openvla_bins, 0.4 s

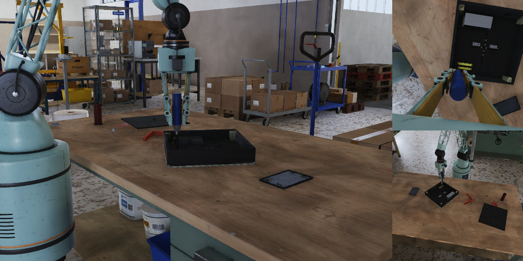R -67 -43 1348, 0 97 23, 99 -3 12, 31. Base. Camera 419, 0 -98 -22

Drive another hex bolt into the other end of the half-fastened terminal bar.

128 128 128 128 128 128 0 128 128 128
